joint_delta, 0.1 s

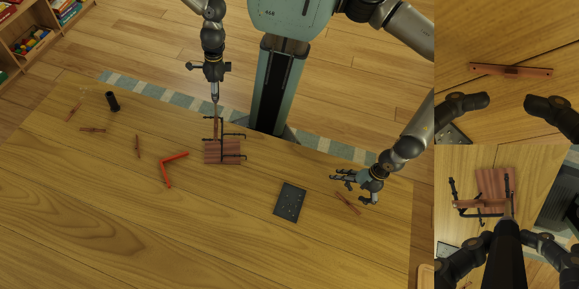R joints 125 40 -120 134 -64 10 -19, 405 -157 312, 8 6 -100, -93 -35 -9, 21, tips 0 -20 144, 23 77 145, 0 19 145, -23 78 145. L joints 73 69 -104 90 -50 -3 -10, 488 446 66, 14 -11 -98, 50 87 -3, 31, tips 0 25 129, 23 -103 129, 0 -24 131, -23 -102 129. Torso joints 811. Base. Camera 1101 117 1143, -50 -19 -85, -36 93 0

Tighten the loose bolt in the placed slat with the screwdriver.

R486500491497507485494485t500519492i500501500m500470486r500500500 L501499500499498501500501t500500500i500500500m500500500r500500500 T499 B500500500
